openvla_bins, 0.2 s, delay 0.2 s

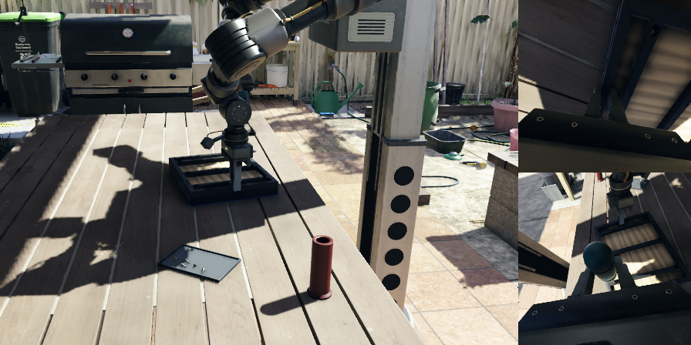R -57 -201 1571, 22 85 -48, -96 9 -28, 36. L -65 34 1367, -1 94 34, -35 -33 88, 13. Base. Camera 543, 2 -94 -34

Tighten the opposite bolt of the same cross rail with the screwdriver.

128 128 128 128 128 128 1 128 128 128 128 128 128 0 128 128 128
